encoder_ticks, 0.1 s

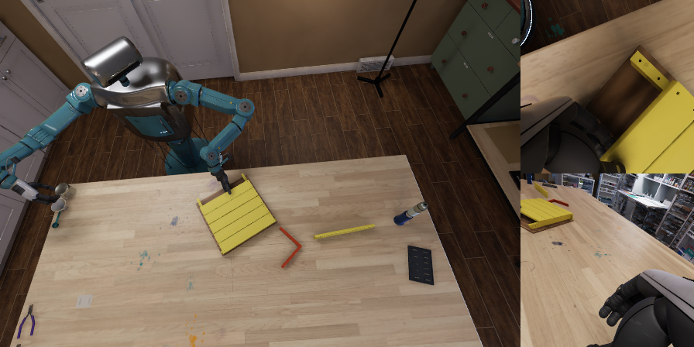R joints 81 48 -34 70 93 -97 -13, 576 -329 204, -30 25 -92, 78 62 -9, 36, tips 15 22 124, 21 72 125, 5 72 126. L joints 38 76 -41 123 39 -73 -105, 510 445 45, 83 43 -35, 31 17 94, 10, tips 14 -32 125, 21 -57 126, 3 -57 126. Torso joints 190. Base. Camera 970 676 1157, -45 -6 -89, -2 100 -6
2970,2599,1660,2844,3105,942,1896,36,15,22,124,21,72,125,5,72,126,2483,2911,1578,3443,2493,1214,858,10,14,-32,125,21,-57,126,3,-57,126,190,0,0,2048

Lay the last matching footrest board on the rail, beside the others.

2970,2599,1660,2844,3105,942,1896,36,15,21,124,21,72,125,5,72,126,2484,2911,1579,3442,2496,1214,856,14,14,-30,125,21,-60,126,3,-60,126,190,0,0,2048
